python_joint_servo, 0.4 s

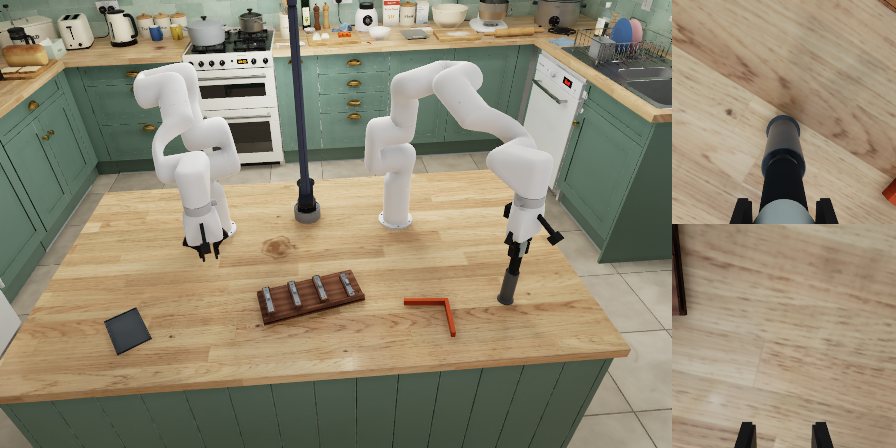R joints 26 -26 -18 152 -10 53 2, 380 -288 166, 1 0 -100, 24 -97 0, 30. L joints -8 7 -23 114 4 57 -2, 498 591 204, 5 2 -100, 53 -85 1, 34. Camera 1444 44 1028, -80 4 -60, 7 100 -3
right.servo_j([0.447, -0.455, -0.307, 2.648, -0.173, 0.933, 0.035])
right.gripper.move(0.030)
left.servo_j([-0.148, 0.127, -0.406, 1.984, 0.067, 0.991, -0.028])
left.gripper.move(0.034)

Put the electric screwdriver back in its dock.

left.servo_j([-0.151, 0.127, -0.407, 1.987, 0.074, 0.984, -0.035])
left.gripper.move(0.054)
